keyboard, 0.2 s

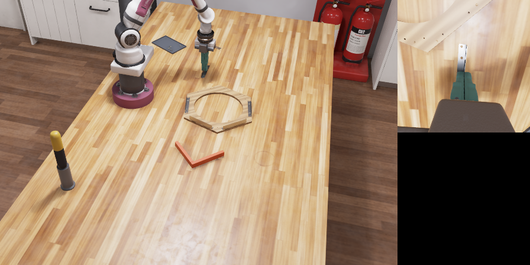R 47 1041 1593, 0 100 0, -96 0 27, 0. Camera 1107, 1 66 75, 100 -2 0

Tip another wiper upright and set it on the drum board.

> f1 s22 e16
